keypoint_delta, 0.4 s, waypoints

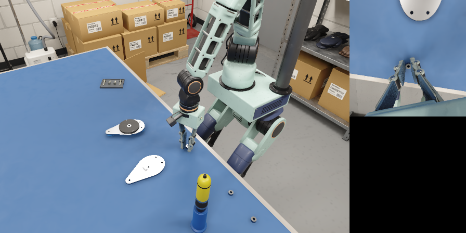R 52 732 707, 0 100 0, -85 0 52, 16. Camera 752, 1 64 77, 100 -1 0

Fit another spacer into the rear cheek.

R499485500497499502504499497
